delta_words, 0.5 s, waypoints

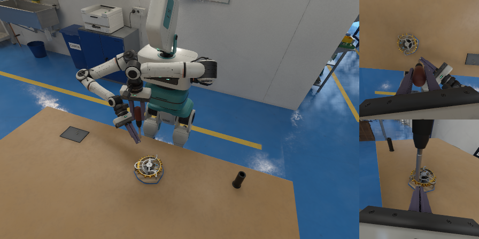R -175 837 698, 53 60 -60, -76 3 -64, 2. L -157 645 693, 0 100 1, -100 0 8, 35. Base. Camera 954, 5 68 73, 100 -7 0

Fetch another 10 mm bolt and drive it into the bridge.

R right 8 up 2 near 1 tipnear 1 ccw 1 tipleft 1 open 2 L down 3 close 10 B500500500
